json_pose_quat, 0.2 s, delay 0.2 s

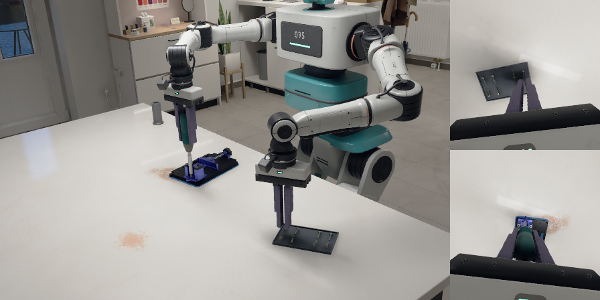R 550 -57 155, -1 0 -100, 26 -97 0, 35. L 506 368 39, 0 0 -100, 54 -84 0, 9. Base. Camera 1173 1240 703, -46 -80 -38, -85 52 -6
{"right": {"position": [0.550, -0.057, 0.155], "rotation": [0.000, 0.991, 0.131, -0.004], "gripper": 0.035}, "left": {"position": [0.506, 0.368, 0.039], "rotation": [0.002, -0.960, -0.279, 0.000], "gripper": 0.009}, "base": [0.000, 0.000, 0.000]}

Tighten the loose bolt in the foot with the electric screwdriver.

{"right": {"position": [0.550, -0.057, 0.150], "rotation": [0.000, 0.991, 0.132, -0.003], "gripper": 0.025}, "left": {"gripper": 0.010}}
